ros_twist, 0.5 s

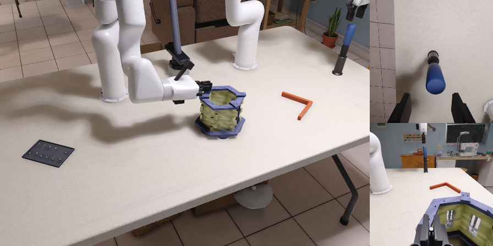R 374 -60 915, -1 99 -16, 100 0 -1, 6. L 305 697 1045, 0 0 -100, 10 -99 0, 56. Camera 1307 -566 1572, -72 33 -62, 42 91 0

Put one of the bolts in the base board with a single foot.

right_twist: {linear: {x: 0.000, y: 0.000, z: 0.000}, angular: {x: 0.00, y: 0.00, z: 0.00}}
right_gripper: {position: 0.005}
left_twist: {linear: {x: 0.000, y: 0.000, z: 0.000}, angular: {x: 0.00, y: 0.00, z: 0.00}}
left_gripper: {position: 0.056}
